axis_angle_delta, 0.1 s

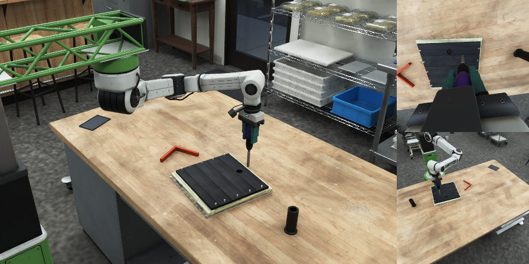R 808 -140 233, 0 0 -100, -1 -100 0, 35. Base. Camera -260 -1133 1077, 55 68 -49, 77 -63 -1

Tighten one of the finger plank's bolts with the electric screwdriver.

position: 1.2 5.2 -0.6; rotation: -0.08 0.00 1.00 0.5; gripper: 0.0
